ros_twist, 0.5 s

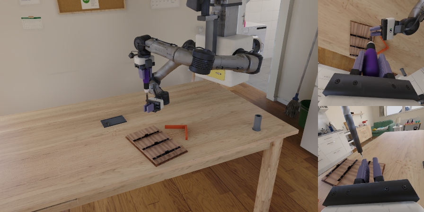R 514 -91 137, 94 33 0, 33 -94 0, 13. L 519 -76 343, 0 -1 -100, -100 -2 0, 34. Base. Camera 1193 999 763, -52 -74 -43, -81 59 -4

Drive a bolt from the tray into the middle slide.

right_twist: {linear: {x: 0.021, y: -0.023, z: -0.010}, angular: {x: 0.23, y: 0.19, z: -0.14}}
right_gripper: {position: 0.029}
left_twist: {linear: {x: 0.007, y: 0.186, z: -0.069}, angular: {x: 0.00, y: 0.00, z: 0.00}}
left_gripper: {position: 0.001}
cmd_vel: {linear: {x: 0.000, y: 0.000}, angular: {z: 0.000}}
